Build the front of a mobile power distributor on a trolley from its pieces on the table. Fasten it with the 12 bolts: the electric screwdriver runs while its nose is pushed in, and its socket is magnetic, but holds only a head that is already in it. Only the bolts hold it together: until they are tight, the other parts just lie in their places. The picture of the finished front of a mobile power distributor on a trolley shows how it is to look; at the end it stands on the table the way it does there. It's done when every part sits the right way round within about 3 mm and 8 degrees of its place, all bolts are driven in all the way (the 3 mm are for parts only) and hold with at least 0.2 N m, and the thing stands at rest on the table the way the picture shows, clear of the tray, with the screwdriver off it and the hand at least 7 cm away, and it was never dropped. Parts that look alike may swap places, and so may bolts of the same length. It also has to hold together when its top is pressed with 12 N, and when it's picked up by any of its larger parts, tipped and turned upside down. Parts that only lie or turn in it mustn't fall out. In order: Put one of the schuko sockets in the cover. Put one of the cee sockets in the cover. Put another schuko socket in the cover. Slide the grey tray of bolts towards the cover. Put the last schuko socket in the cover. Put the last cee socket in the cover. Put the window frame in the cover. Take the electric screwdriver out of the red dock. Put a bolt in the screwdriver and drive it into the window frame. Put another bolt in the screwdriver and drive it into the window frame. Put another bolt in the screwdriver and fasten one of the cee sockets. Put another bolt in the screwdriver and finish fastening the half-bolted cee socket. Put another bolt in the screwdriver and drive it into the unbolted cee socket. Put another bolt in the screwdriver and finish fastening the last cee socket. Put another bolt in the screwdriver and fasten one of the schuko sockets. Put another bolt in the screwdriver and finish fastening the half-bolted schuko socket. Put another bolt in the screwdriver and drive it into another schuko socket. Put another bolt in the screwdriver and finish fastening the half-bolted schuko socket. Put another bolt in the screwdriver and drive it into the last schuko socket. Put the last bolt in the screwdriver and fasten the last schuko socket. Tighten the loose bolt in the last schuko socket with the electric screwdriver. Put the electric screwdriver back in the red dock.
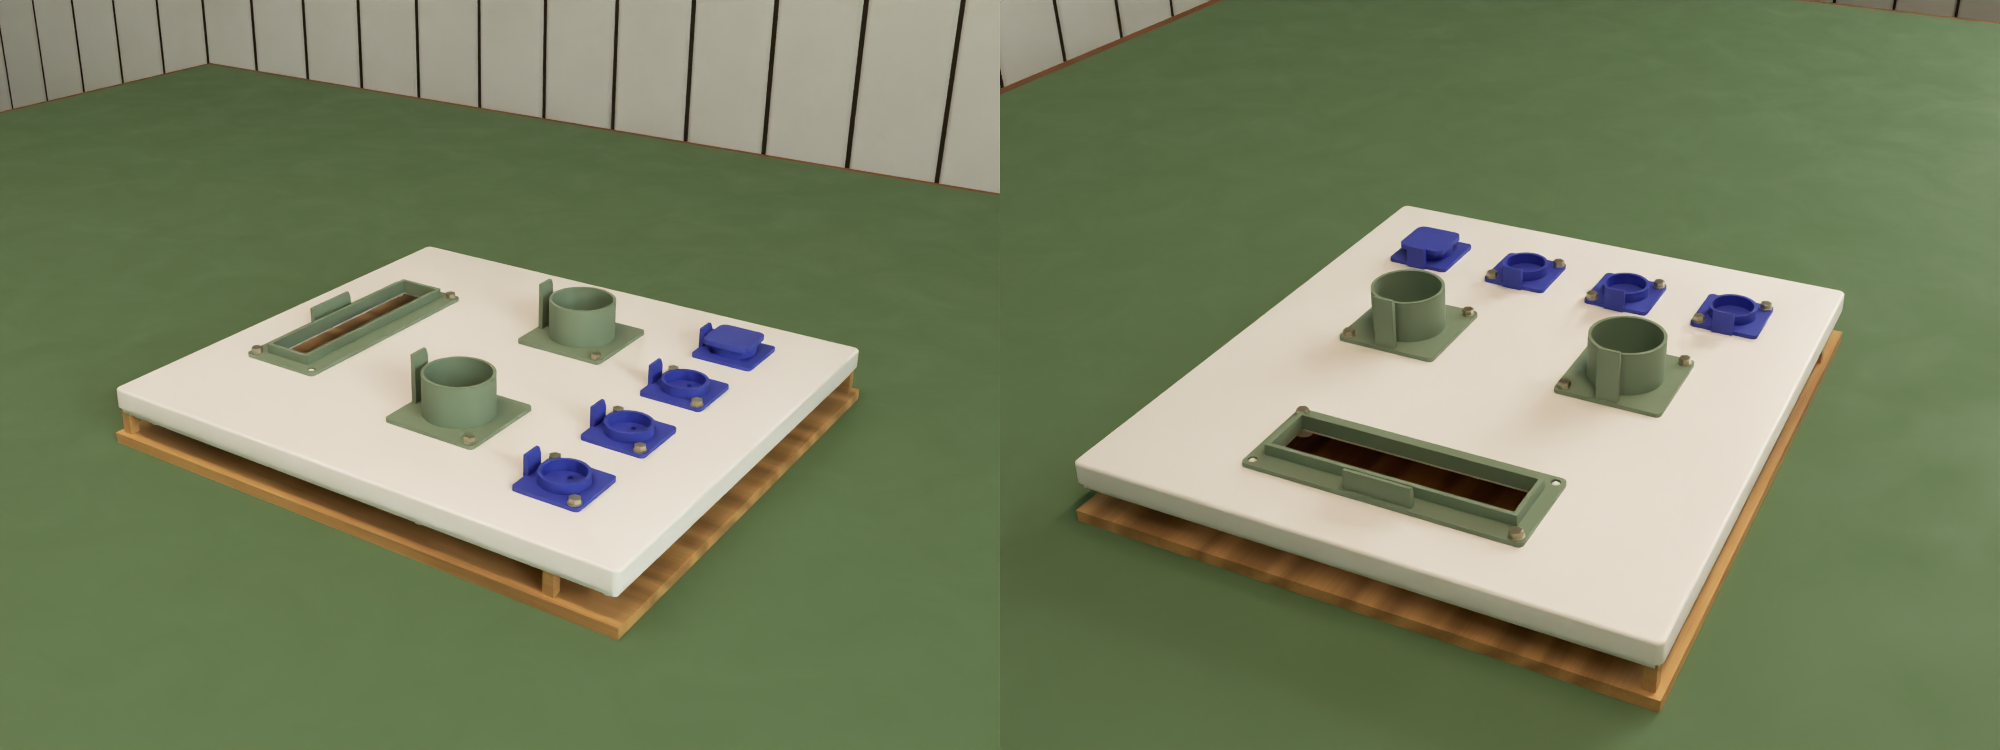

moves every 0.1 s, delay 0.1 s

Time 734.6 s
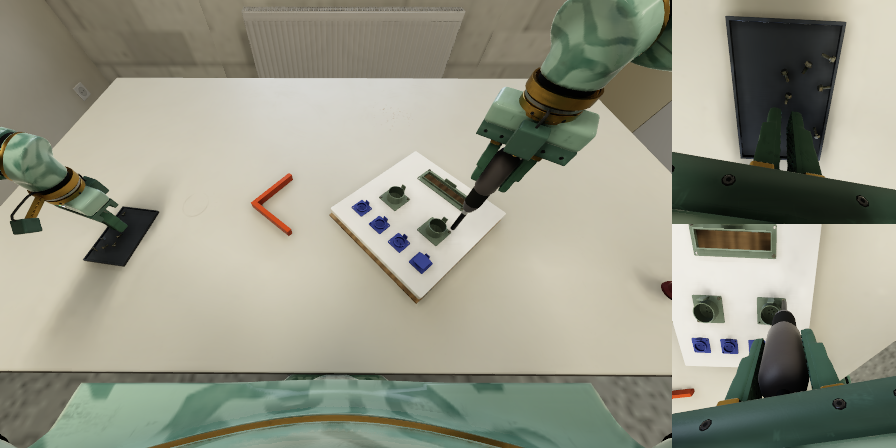C558 R560578319501600499581499442034e619520277 L372621329500600498406500533008e366527264 E500558

L500506497500502500500
L500505498e500506499
L500504499
L499504498
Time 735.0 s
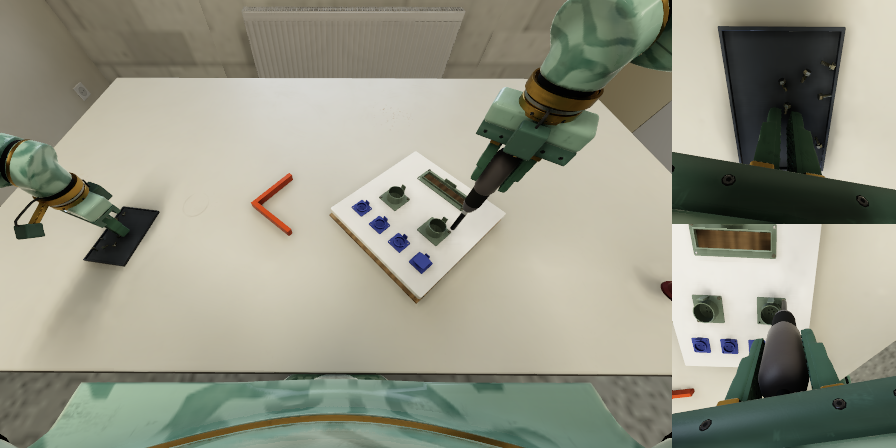C558 R560580320501600499581499442034e619520278 L372625329500600498407500536008e365531264 E500558

hold
hold
hold
hold
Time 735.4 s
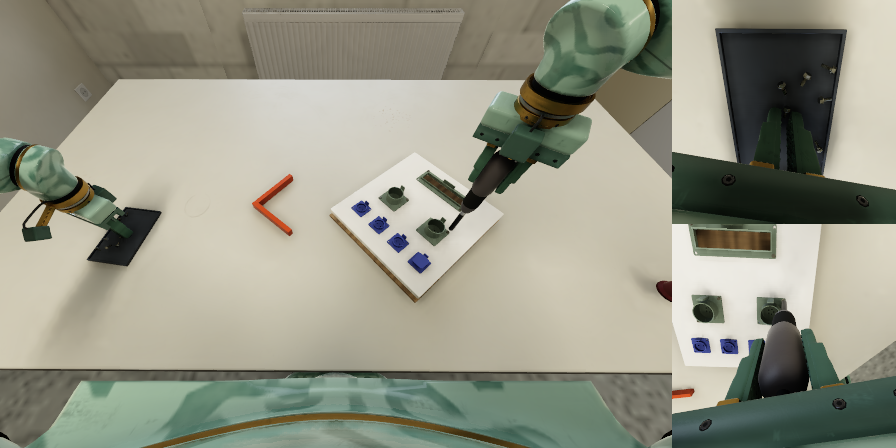C558 R560580320501600499581499442034e619520278 L372626329500600498407500536008e365531264 E500558

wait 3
L500500500500500500503
L500500500500500500503
L500500500500500500496
hold
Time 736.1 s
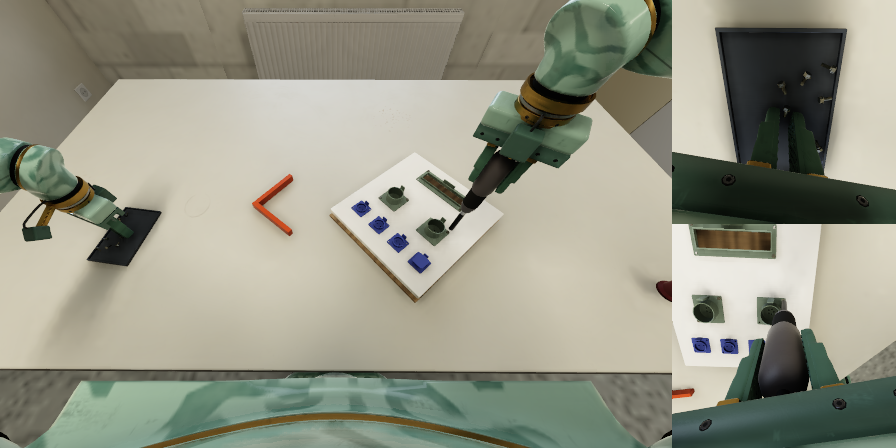C558 R560580320501600499581499442034e619520278 L372626329500600498407500536004e366531264 E500558

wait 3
L499500498
hold
L499500498500501500500e498504496
L499500498500501500495
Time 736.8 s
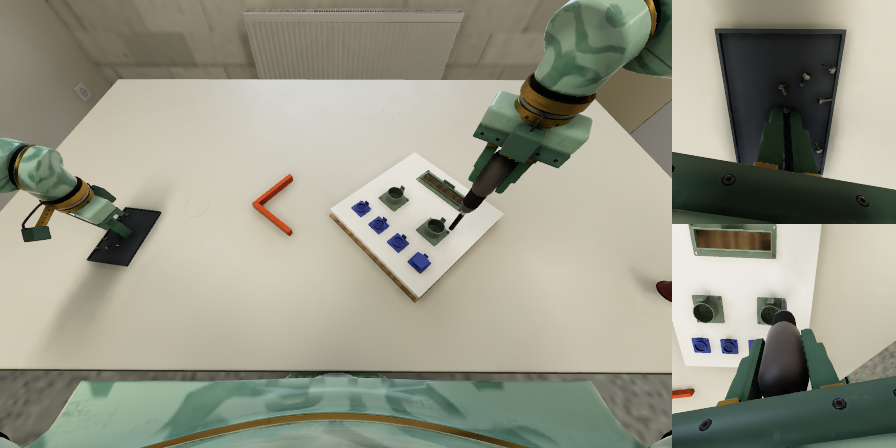C558 R560580320501600499581499442034e619520278 L372626329500600498407500536004e365532263 E500558

hold
hold
hold
hold
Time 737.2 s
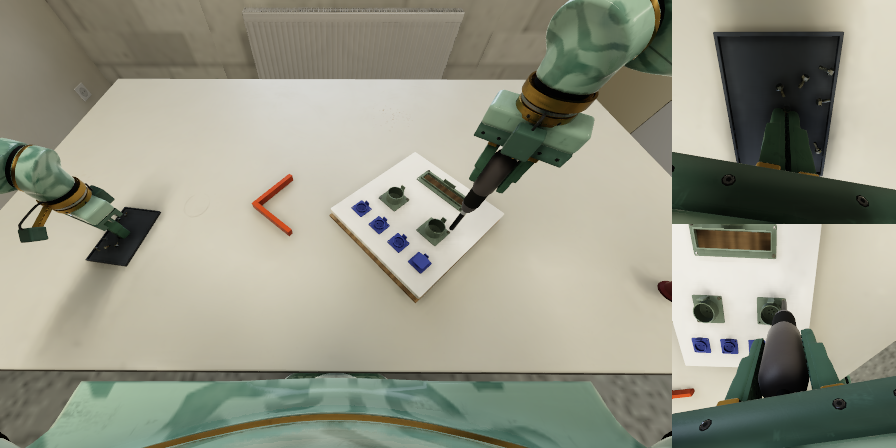C558 R560579320501600499581499442034e619520278 L372626328500600498407500537001e365532263 E500558

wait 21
L502495499500502500500
L505487499500506499500e497501493
L511477498499514496500e496503489
L517470496498522494500e496503489
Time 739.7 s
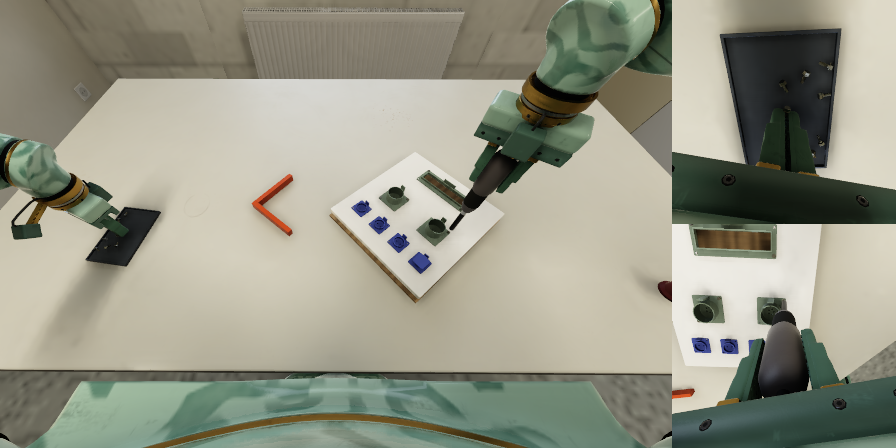C558 R560580320501600499581499442034e619520278 L375621328502600497411503546001e364533260 E500558

L523465495497530492500
L530463495497537489500
L533465496498541487500
L534470495499543486500
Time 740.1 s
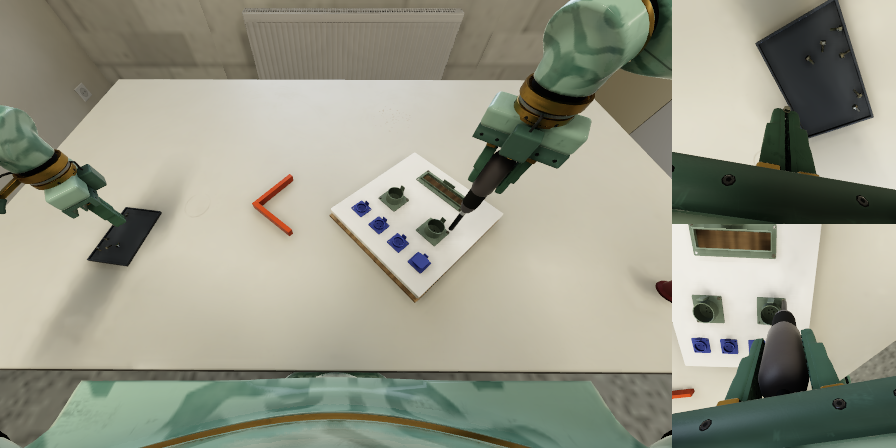C558 R560580320501600499581499442034e619520278 L388606325513599490447515584001e363531258 E500558

L534478494501543484500
L533486495503542483500
L533493495504541482500
L533496495506540481500
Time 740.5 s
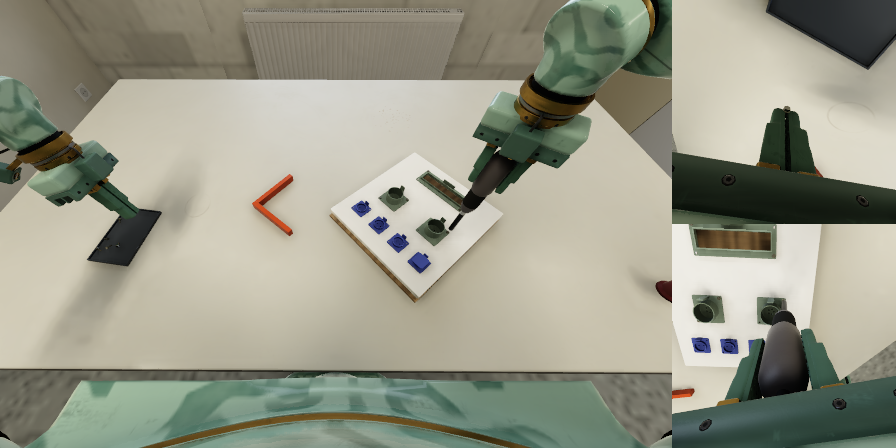C558 R560580320501600499581499442034e619520278 L404598321527594480511517598001e365530263 E500558

L533497495508539480500
L532498494509539480500
R497494500 L532498495511538479500e506501513
R494488501 L532498497512536477500
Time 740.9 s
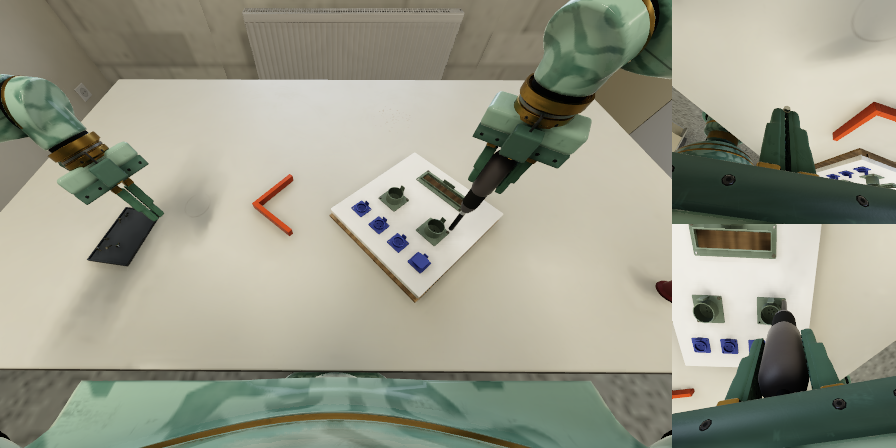C558 R559579320501600499581499442034e619520278 L418596316541587472566493575001e367530268 E500558

R487482501 L532497500513535476500
R478477500 L531497501515535475500
R469476499 L531497501517533474500
R461478498 L532497501517532473500
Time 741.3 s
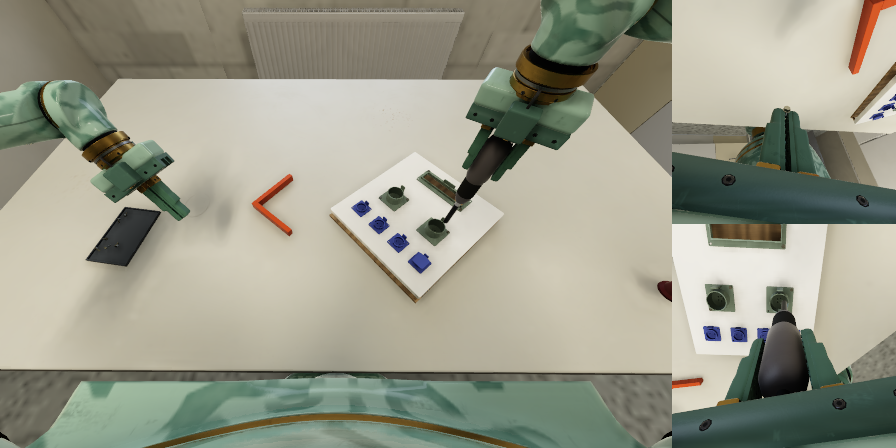C558 R550570320501600499581499442034e613515283 L430594314554576464584453528001e371533275 E500558

R456483495 L532498501518530473500
R453488491 L533498501520529472500
R451491488 L533497499521527472500
R450494487 L533497497522526471500
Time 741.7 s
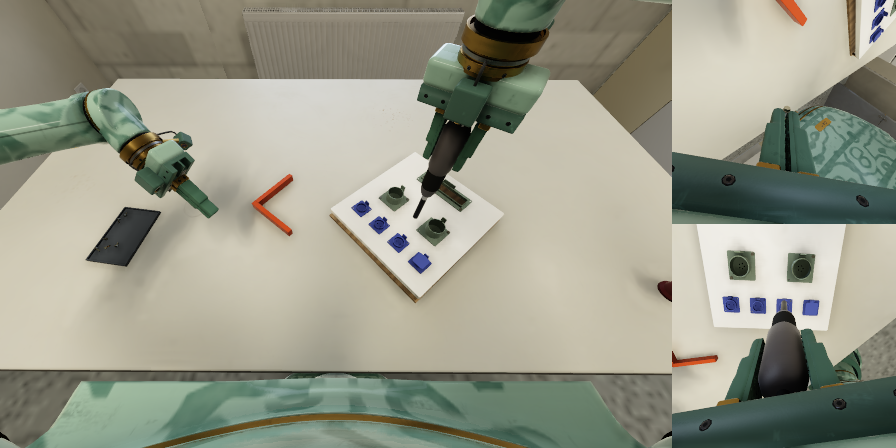C558 R530565317501600499581499442034e599511294 L442594314565562457558422477001e376538281 E500558

R451494487 L532498496523524470500
R451492488 L532498496523523469500e512515510
R451490490 L533499495524521469500
R451488492 L534501494525519468500
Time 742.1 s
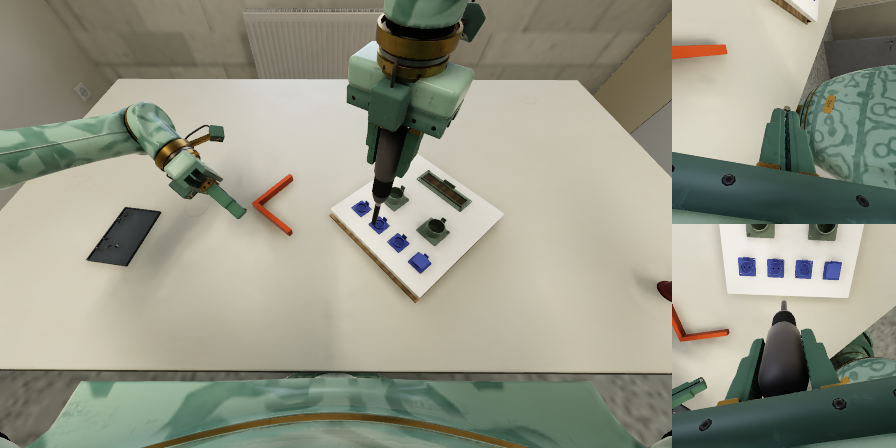C558 R509562313501600499581498442034e581508302 L454596313574546451506423437001e381546286 E500558

R451487493 L533504492526517468500
R451486493 L531506491527516467500
R455488493 L529508489526514468500
R461492493 L526508488524512470500
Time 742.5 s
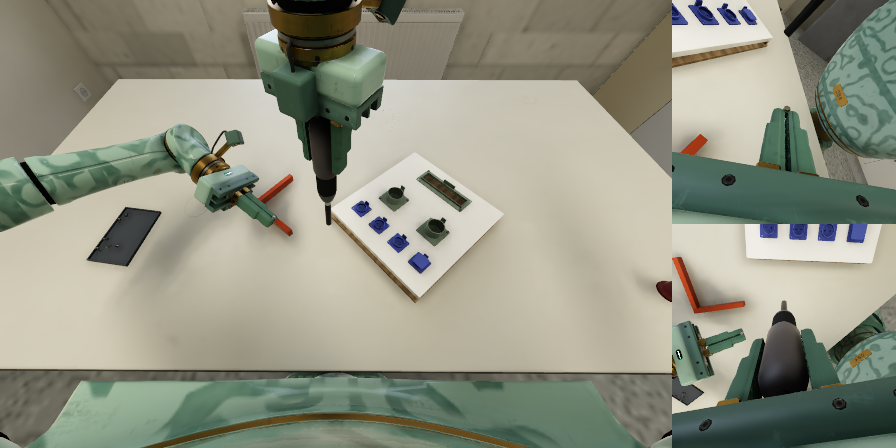C558 R489558310501600499581498442034e561504304 L468601311579528446458461418001e387557288 E500558

R470497494 L522507489521509474500
R479502496 L517505490517506479500
R488505498 L511503493512504486500
R495507499
